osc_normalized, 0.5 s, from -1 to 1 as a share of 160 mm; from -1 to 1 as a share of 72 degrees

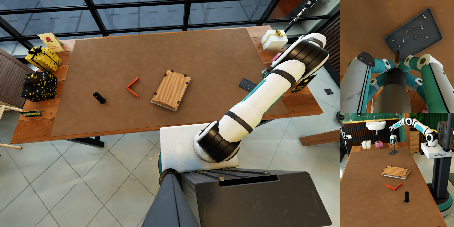R 482 -548 131, -5 0 -100, 76 -65 -4, 20, tips 0 -22 144, 17 -7 141, 10 12 140, -11 13 142, -19 -7 143. Base. Camera 0 178 837, 38 -4 -93, -10 -100 0

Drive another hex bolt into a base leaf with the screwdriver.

[-0.004, 0.076, -0.082, 0.000, 0.000, 0.000, 0.93, 0.000, 0.000, 0.000, 0.000, 0.000, 0.000, 0.000, -0.006, 0.000, 0.000, 0.000, 0.000, 0.000, 0.000, 0.000, 0.000, 0.000, 0.000]
